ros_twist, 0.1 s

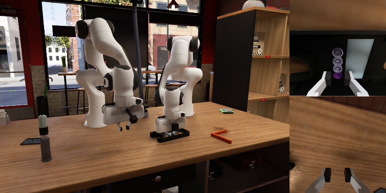R 570 -310 140, -1 -1 -100, 18 -98 1, 26. L 462 -1 16, 0 -1 -100, -13 99 0, 23. Camera 1410 -542 451, -91 36 -18, 37 93 0

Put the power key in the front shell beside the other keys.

right_twist: {linear: {x: 0.000, y: 0.000, z: 0.000}, angular: {x: 0.00, y: 0.00, z: 0.00}}
right_gripper: {position: 0.026}
left_twist: {linear: {x: -0.002, y: -0.009, z: 0.087}, angular: {x: 0.00, y: 0.00, z: 0.00}}
left_gripper: {position: 0.023}
